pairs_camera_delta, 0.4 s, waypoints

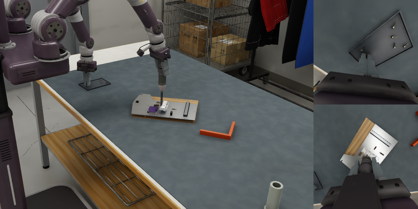R 31 -153 1744, 19 80 56, 58 37 -73, 36. L -373 -113 2040, -4 93 36, 99 10 -14, 4. Base. Camera 845, 2 -89 -45

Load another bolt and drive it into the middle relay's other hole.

R: position x=+0 y=+4 z=+2 rotation rx=+0.1 ry=+0.1 rz=-0.1 grip=-10 | L: position x=+0 y=+3 z=+4 rotation rx=+2.7 ry=+0.2 rz=-0.3 grip=+3 | base forward=+0 left=+0 turn_left=+0.0
